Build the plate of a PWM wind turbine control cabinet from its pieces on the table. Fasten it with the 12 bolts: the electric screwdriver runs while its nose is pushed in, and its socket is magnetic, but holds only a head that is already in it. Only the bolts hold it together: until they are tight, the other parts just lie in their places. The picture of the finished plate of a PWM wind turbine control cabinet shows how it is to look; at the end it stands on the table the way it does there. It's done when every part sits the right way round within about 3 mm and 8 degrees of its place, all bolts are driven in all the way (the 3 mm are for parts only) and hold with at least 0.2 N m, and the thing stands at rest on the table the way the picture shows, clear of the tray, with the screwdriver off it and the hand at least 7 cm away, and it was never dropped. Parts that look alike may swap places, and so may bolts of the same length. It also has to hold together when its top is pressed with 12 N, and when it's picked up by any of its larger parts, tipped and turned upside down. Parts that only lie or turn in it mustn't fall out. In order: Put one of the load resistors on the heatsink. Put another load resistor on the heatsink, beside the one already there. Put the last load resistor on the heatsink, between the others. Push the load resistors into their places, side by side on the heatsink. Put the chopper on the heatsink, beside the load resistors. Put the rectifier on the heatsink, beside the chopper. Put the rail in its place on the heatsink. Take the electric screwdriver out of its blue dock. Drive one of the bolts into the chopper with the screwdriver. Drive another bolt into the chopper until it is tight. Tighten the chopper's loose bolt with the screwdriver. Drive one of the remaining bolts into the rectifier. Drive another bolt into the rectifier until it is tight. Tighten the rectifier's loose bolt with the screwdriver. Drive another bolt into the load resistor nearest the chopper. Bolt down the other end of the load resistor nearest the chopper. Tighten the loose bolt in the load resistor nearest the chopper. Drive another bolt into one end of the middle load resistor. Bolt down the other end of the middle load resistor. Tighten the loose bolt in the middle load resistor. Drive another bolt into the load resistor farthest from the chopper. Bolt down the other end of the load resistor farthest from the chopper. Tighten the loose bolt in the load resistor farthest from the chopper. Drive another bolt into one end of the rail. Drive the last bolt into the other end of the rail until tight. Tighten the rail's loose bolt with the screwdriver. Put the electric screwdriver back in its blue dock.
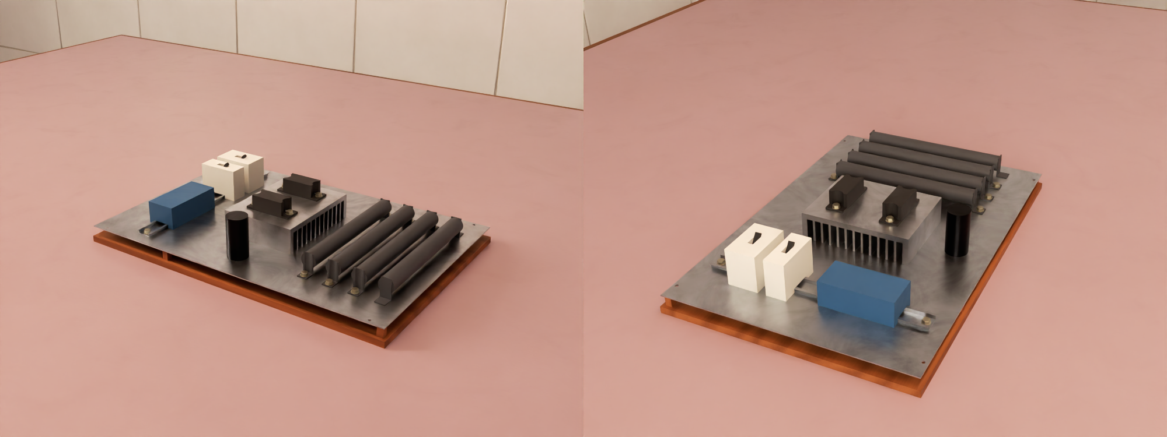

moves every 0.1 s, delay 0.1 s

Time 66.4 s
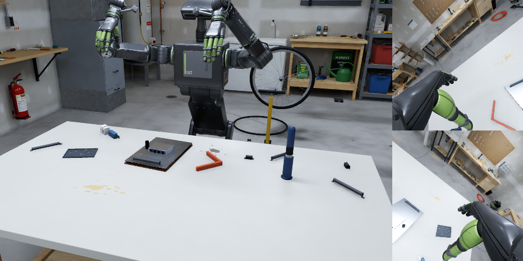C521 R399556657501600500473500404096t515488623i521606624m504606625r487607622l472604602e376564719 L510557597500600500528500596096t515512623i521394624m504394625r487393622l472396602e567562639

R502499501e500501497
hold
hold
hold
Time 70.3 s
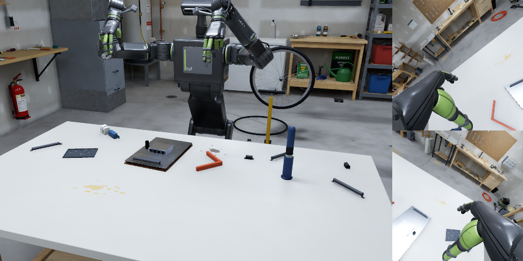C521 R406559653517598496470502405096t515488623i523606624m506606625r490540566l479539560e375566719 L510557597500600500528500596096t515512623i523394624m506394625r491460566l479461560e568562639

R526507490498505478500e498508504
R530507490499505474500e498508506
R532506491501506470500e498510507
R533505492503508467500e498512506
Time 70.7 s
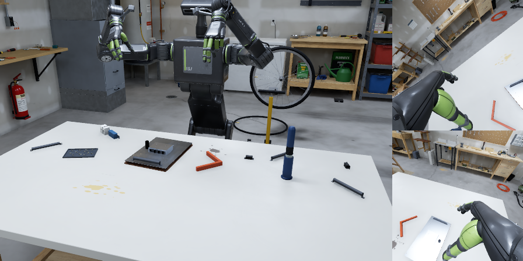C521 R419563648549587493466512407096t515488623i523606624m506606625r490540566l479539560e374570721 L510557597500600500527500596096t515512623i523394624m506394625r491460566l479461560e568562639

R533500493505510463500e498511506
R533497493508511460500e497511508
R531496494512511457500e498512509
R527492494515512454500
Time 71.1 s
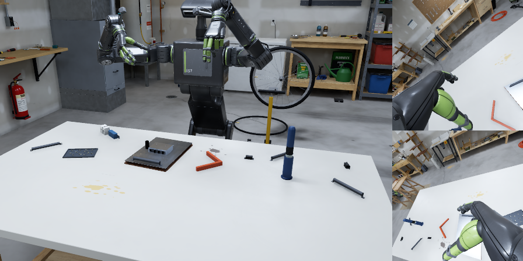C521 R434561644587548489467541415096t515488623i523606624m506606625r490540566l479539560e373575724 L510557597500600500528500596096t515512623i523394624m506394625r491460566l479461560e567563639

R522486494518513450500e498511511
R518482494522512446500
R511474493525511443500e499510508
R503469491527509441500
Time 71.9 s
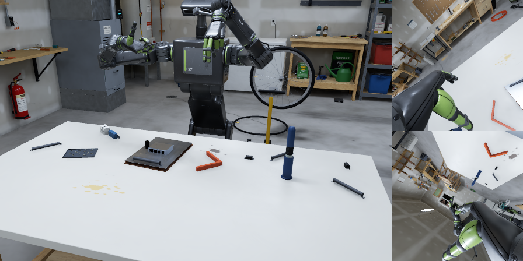C521 R436537632545430445567568469096t515488623i523606624m506606625r490540566l479539560e372583731 L510557597500600500528500596096t515512623i523394624m506394625r491460566l479461560e568562639

R466504478532504441500
R465518478532505442500
R466530480533505443500
R469541483533506445500
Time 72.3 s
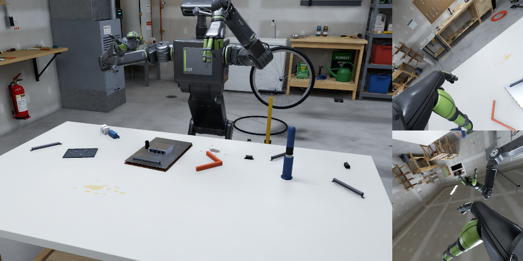C521 R418543621484456412598501482096t515488623i523606624m506606625r490540566l479539560e372587733 L510557597500600500528500596096t515512623i523394624m506394625r491460566l479461560e568562639

R474549488532507449500
R480554494530508452500
R486557499530510455500
R492557505528510459500
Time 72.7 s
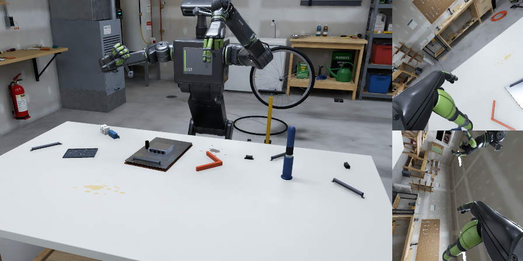C521 R406569616465523409573446458096t515488623i523606624m506606625r490540566l479539560e372589735 L510557597500600500528500596096t515512623i523394624m506394625r491460566l479461560e568562639

R497555510527511463500
R500551513525511468500
R503546516523510472500
R505541518521510476500
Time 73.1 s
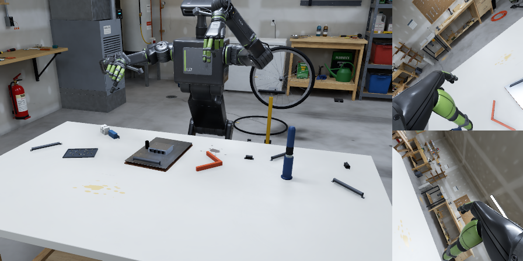C521 R406595621478571434532441426096t515488623i523606624m506606625r490540566l479539560e373591736 L510557597500600500528500596096t515512623i523394624m506394625r491460566l479461560e568562639

R506534518519509480500
R506528517516508483500
R506522515513507487500
R505516512510505491500
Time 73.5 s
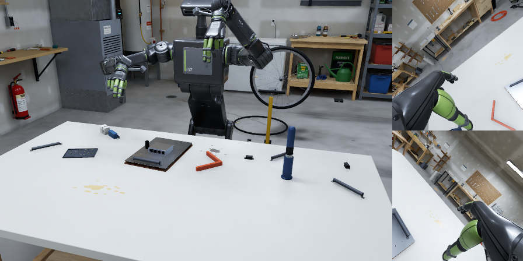C521 R409610630495590457505458410096t515488623i523606624m506606625r490540566l479539560e373592737 L510557597500600500528500596096t515512623i523394624m506394625r491460566l479461560e568562639

R504510508507503494500
R503504505504502497500
hold
hold
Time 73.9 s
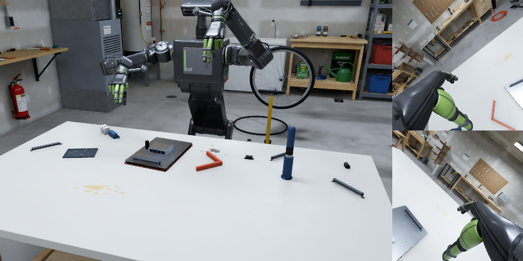C521 R410615633500594466498466406096t515488623i523606624m506606625r490540566l479539560e373593737 L510557597500600500528500596096t515512623i523394624m506394625r491460566l479461560e568562639

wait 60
Lt500498501i500501501m500502500
L507505503499498500500e510502501
L514514506499496500500i500504501m500502500e525503504
Re501503499 L523524509499494500500t500496501m500504500e539505509
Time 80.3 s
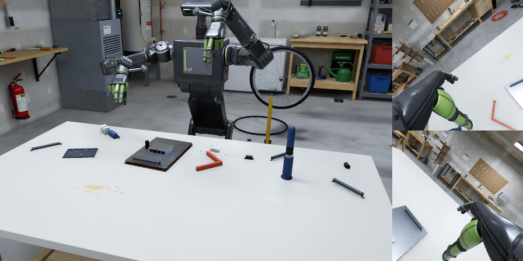C521 R410615633500594466498466406096t515488623i523606624m506606625r490540566l479539560e373592737 L511558597500600500526500596096t515511624i523396625m506395625r491460566l479461560e569563639

L530531510499493500500t500491502i500503500m500506500r499499498l500500498e547505514
R502499501 L533534511499492500500t500483504i500505501m500510501r500500497l500500497e549504519
L533535512498491500500t500477503i500508501m500512500r500500497
L533537513499491500500t500476501i500508500m500512500r500500497l501499497e538516519
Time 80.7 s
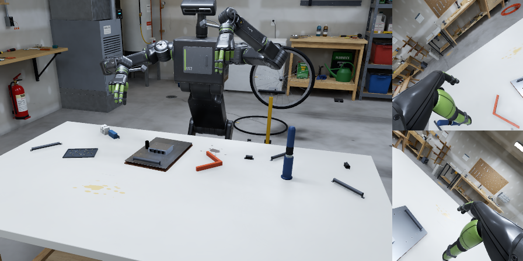C521 R410614633500594466498466406096t515488623i523606624m506606625r490540566l479539560e373593737 L522570601501600497516502599082t515501626i523406628m506402626r490460564l479461558e588564645

L532535512498491500500t501475498i500508499m500512499r500500497
L532536511498491500500t501486497m500507499r500500497l501499498
L533538512499491500500t501488496i500506497m500507499l500500498
L533536511499491500500t500498498i500502498m500503499l500500499
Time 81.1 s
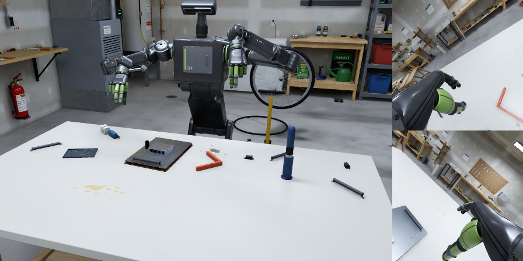C521 R410615633500594466498466406096t515488623i523606624m506606625r490540566l479539560e373592737 L536587606501600495503505600039t516472626i522419628m506417625r490460561l479460555e604571654

L533536510498491499500t499507500i501501499m500502500r500500502l500501502
L533536510498491499500t499523501i501492499m500494501r500500504l501502503
L534536511498490500500t499512500i501500499m501500501l500501505
L534537512498490500500t499513500i501497500m500497501
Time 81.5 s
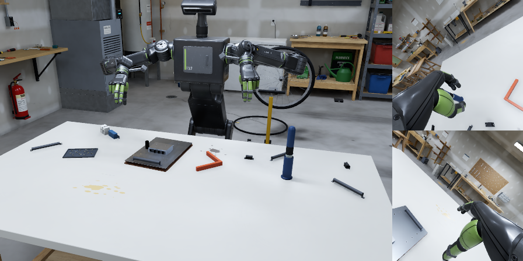C521 R410614633500594466498466406096t515488623i523606624m506606625r490540566l479539560e373592737 L551603611503600492489508599043t516477625i523420626m506419625r491460562l479461556e617576667

L533537513498491500500t500503500i500502500m500502500r500500502
L533536513498491500500t500502500l500500501
L533535513498491499500t500497500m500503500r500500502
L532534512499491499500t500496500i500501500
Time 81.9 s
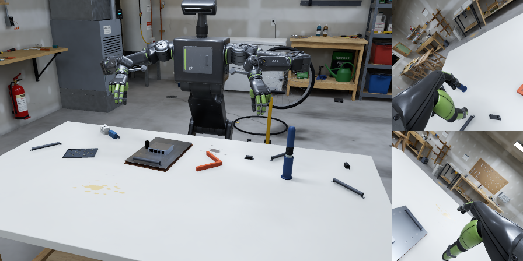C521 R411614633500594466498466406096t515488623i523606624m506606625r490540566l479539560e373592737 L566620616504599490475511596054t515487625i524419626m506418625r491460565l479461559e626575682

L530534512498491500500t501488499i500505499m500505499r499499499l500499498
L530535511498491500500t501479496i499511498m500510497r500500497l501500497
L531535511498491500500t502471492i499516497m500514496r500500497l501499497
L532537511498490499500i499513498m500512497r500500497l501499497e503500510
